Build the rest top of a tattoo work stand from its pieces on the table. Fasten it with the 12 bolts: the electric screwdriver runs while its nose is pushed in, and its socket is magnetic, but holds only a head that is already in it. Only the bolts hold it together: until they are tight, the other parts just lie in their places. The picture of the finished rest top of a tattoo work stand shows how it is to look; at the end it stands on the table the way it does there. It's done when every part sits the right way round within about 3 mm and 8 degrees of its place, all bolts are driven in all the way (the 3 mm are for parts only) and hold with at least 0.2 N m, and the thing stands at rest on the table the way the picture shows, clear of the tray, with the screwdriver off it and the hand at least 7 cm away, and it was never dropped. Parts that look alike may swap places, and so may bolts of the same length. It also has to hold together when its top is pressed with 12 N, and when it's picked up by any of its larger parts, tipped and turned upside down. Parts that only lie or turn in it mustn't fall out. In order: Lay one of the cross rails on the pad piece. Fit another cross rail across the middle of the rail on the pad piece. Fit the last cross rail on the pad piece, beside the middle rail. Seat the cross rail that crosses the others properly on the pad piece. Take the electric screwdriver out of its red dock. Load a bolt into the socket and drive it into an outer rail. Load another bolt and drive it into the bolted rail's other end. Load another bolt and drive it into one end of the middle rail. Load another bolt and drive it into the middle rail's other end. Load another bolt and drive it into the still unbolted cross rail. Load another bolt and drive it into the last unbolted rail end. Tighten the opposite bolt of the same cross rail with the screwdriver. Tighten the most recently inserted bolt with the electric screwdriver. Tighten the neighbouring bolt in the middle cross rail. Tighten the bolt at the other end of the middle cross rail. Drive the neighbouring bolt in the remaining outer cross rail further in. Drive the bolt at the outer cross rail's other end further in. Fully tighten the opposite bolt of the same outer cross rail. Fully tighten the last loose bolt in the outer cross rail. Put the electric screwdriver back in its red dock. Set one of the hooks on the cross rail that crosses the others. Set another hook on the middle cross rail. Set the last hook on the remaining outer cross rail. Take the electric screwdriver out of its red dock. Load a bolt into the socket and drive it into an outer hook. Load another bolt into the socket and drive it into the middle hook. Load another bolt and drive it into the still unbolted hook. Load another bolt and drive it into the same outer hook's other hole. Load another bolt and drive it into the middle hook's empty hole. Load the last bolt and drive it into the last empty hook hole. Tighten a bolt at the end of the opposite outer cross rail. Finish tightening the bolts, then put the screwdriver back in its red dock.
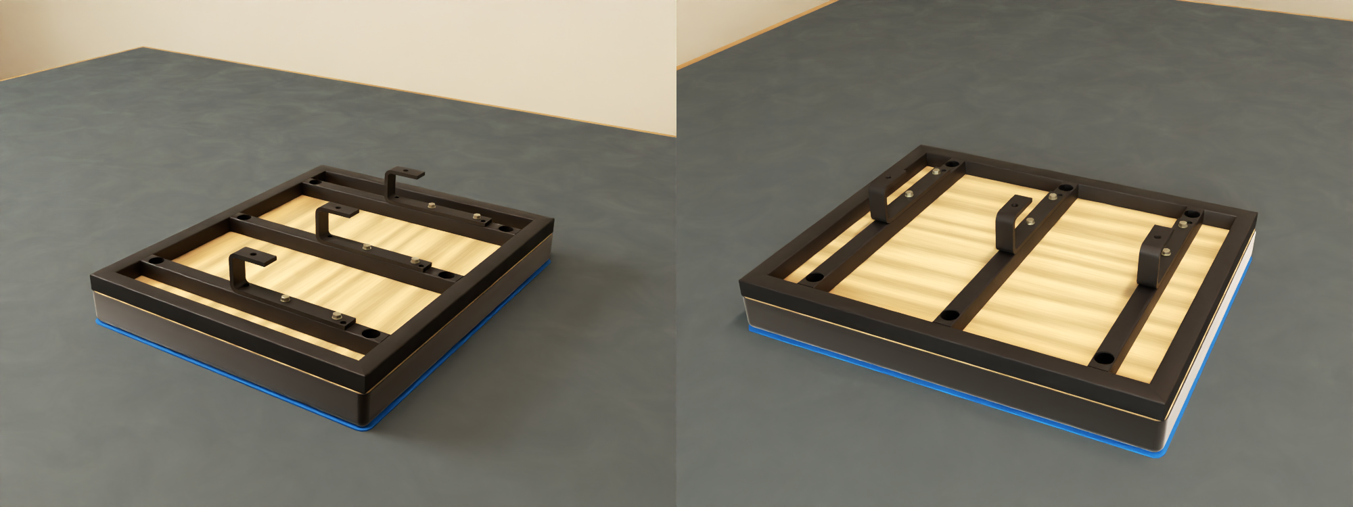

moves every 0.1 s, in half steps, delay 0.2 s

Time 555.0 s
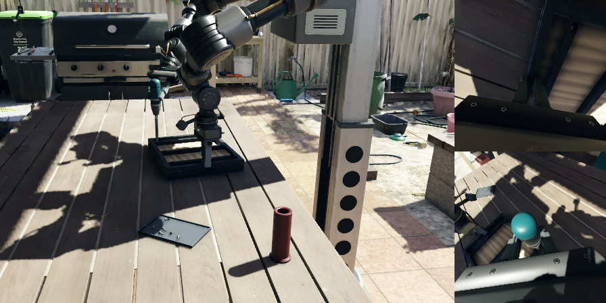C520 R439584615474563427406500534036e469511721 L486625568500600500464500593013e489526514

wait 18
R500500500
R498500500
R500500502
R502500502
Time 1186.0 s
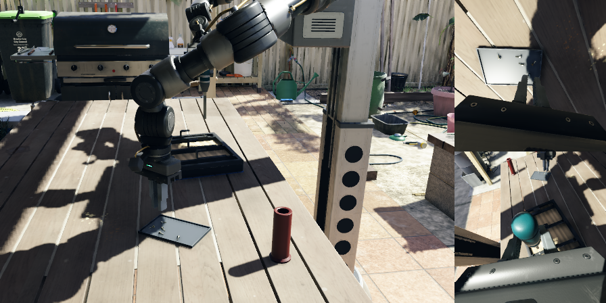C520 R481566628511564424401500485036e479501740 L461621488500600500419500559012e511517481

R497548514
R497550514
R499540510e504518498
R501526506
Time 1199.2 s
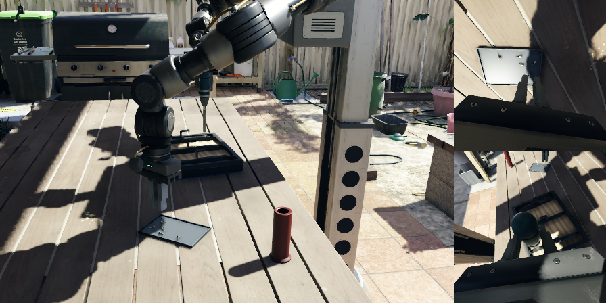C520 R481577631511564424401500486036e481507741 L461621488500600500419500559012e511517481

R502432500
R502440500e497456506
R500456500
R500472500
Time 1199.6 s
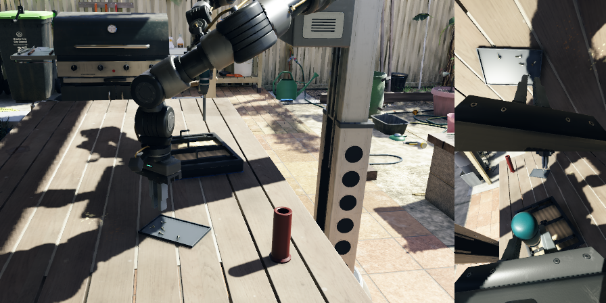C520 R481567631511564424401500486036e481501743 L461621488500600500419500559012e511517481

R500484500
hold
hold
hold
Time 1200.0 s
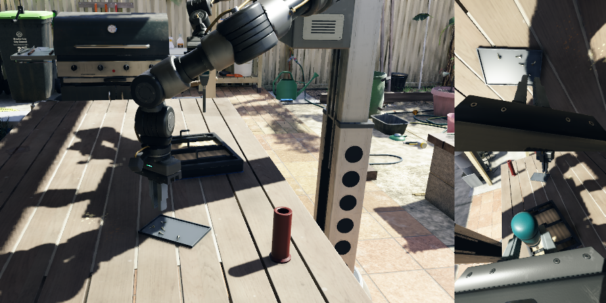C520 R481560631511564424401500486036e480496743 L461621487500600500419500559012e511518481

hold
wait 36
L502500500500504500500
L504500504500514500500
L509502507500528500500
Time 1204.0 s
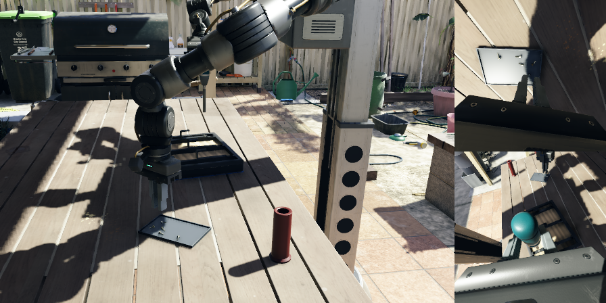C520 R481560631511564424401500486036e480497743 L461621488500600500420500560012e511518481

L513504511500548500500
L515508513500562500500
L515512513500560500500
L513516509500546500500
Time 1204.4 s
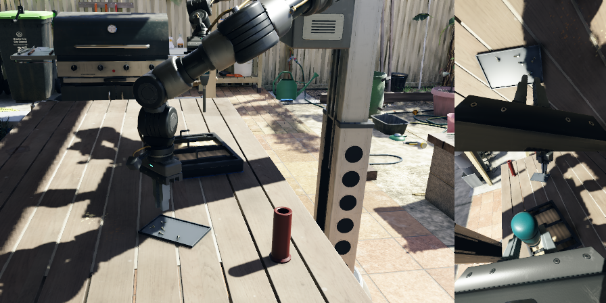C520 R481560631511564424401500486036e480497743 L464622489500600500440500580012e512517480

L509516505500526500500
L502512504500510500500
hold
L500500500
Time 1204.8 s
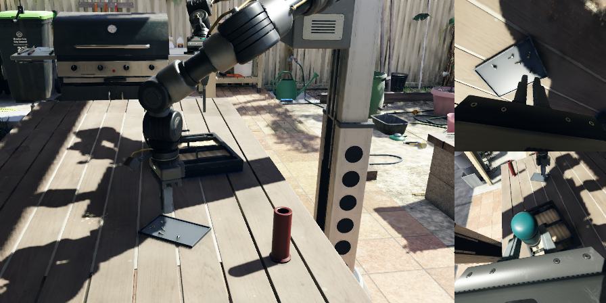C520 R481560631511564424401500486036e480497743 L465625491501600500459500591012e512518480

hold
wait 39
L500504500
L502510500
L502520500500502502500
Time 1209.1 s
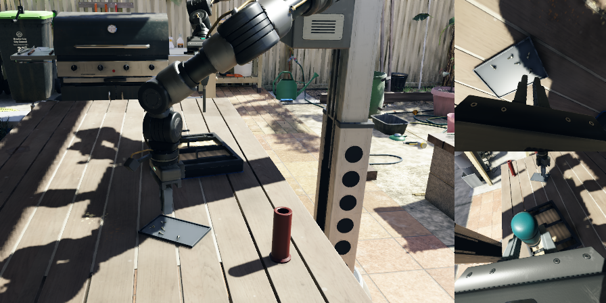C520 R481560631511564424401500486036e480496743 L465626491500600500459500591012e512518481

L502528498
L502532498
L500526500
L502518500
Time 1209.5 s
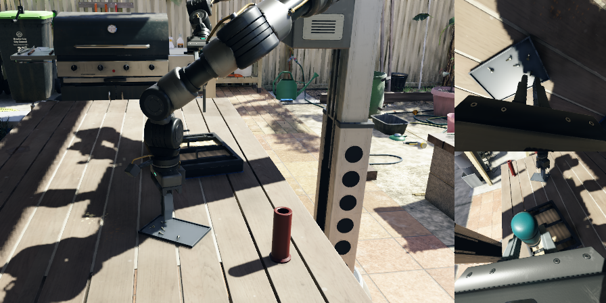C520 R481560631511564424401500486036e480497743 L465630490500600500460500592012e512520481

L500510500
L500506500
hold
hold
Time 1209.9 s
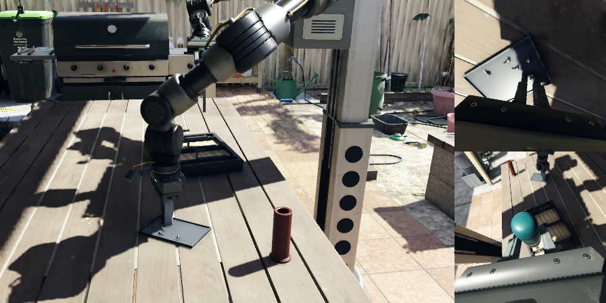C520 R481560631511564424401500486036e481496743 L465633490500600500460500592012e511522483

L500504500500500500497
hold
L500504500500500500497
hold
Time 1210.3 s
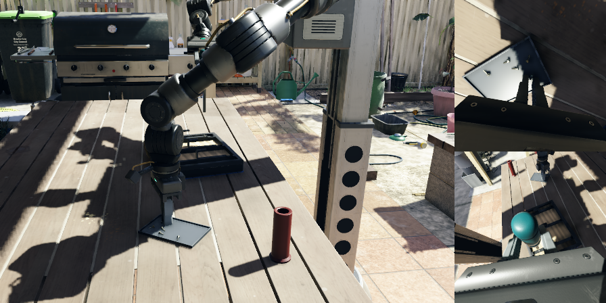C520 R481560631511564424401500486036e481497743 L465633490500600500460500592009e511522483

L502504500500500500497
hold
hold
L502504500500500500508
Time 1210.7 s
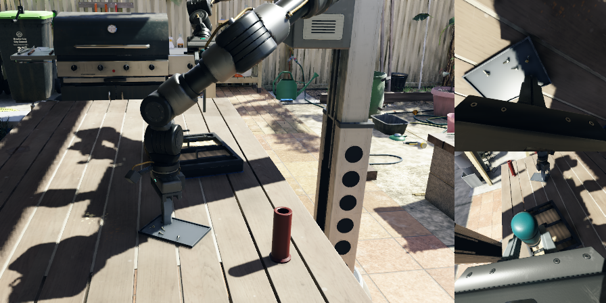C520 R481560631511564424401500486036e481497743 L465633490500600500460500592001e511522483

hold
hold
hold
hold
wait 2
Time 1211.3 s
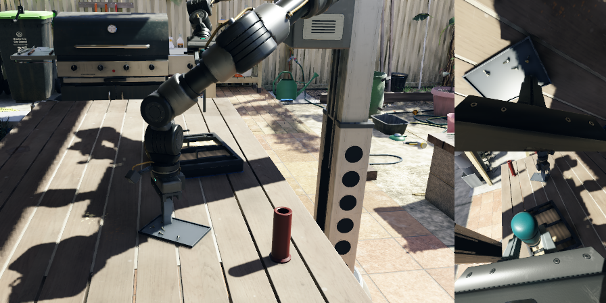C520 R481560631511564424401500486036e480497743 L465633490500600500460500592002e511522483

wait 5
L502498500
L502490500
L500476502
L503462506502502504500
R501496492 L508456521507508509500
R504496478 L518456538510516519500
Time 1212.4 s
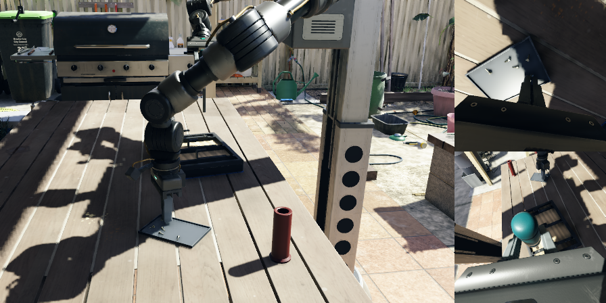C520 R481560631511564424401500486036e480496743 L465629491499600500460499592002e512520481

R505494449500502500500 L524464562515526533500
R504492425 L532472579521534546500
R508490405 L538476595522538554500
R509488395500502500500e445502397 L543474602520540560500e599496462
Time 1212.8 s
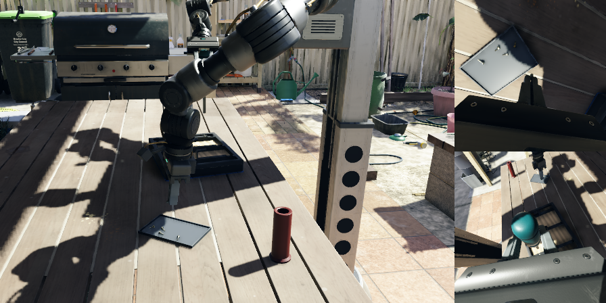C520 R481560625510564424401500486036e477497739 L469622500484598508473488596002e521516474

R511488390498504500500 L543474604519540564500
R513486390e456496384 L543472602515538567500
R517488392500504500500 L545470602511534567500
R519486390500504502500 L547468602507532572500
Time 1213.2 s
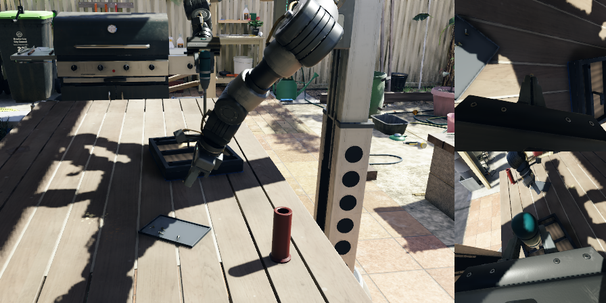C520 R483558601509564424401500488036e465498714 L478617522449580531512472595002e543517466

R519486388 L548470600504528574500
R521486387498504500500 L548470598502524574500
R523486389e496490378 L545472590499518568500
R527486393500504500500 L540476578498514561500
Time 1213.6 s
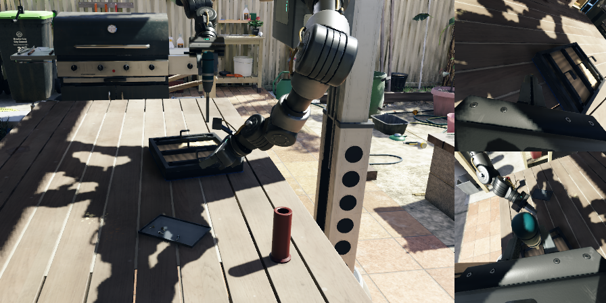C520 R487556579507564424400499490036e460497689 L487611541426549546542482589002e551531470

R526486401 L530482559499508546500e513570545
R525486411 L522486542499506534500
R518492436498502500500 L512494523
R512496459
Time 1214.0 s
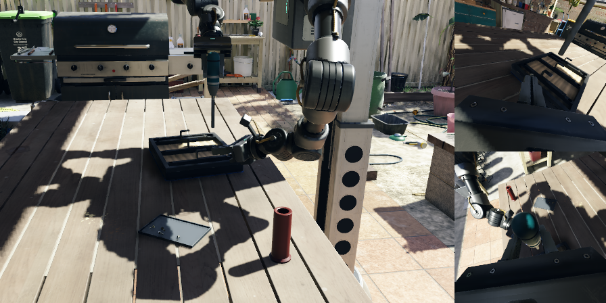C520 R492554558506564424400500492036e461495667 L493606553417523551552498586002e554545478

R504496481
hold
hold
L502500500
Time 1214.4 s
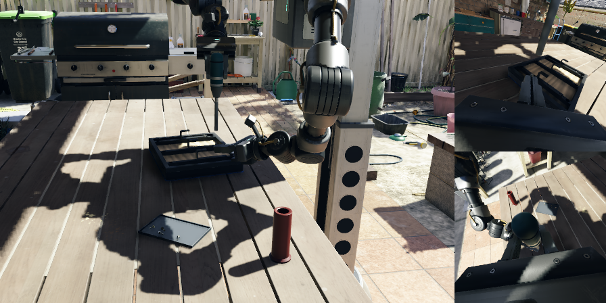C520 R494553552505564423400500493036e463495661 L493606555417521551552500585002e554546479

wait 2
L500500500500500502500
R500500500
R498504496
R499512492
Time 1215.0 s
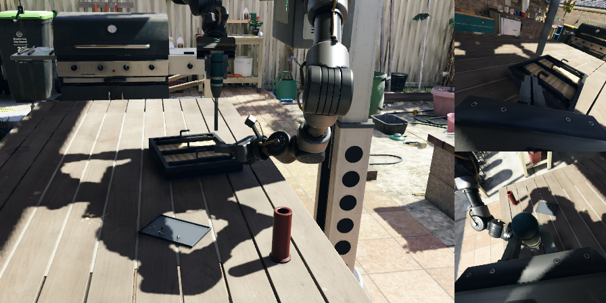C520 R494553553505564423400500493036e463495661 L493607555417521551552500585002e554546479

R503520490
R507526489
R511526491502500500500
R508522495
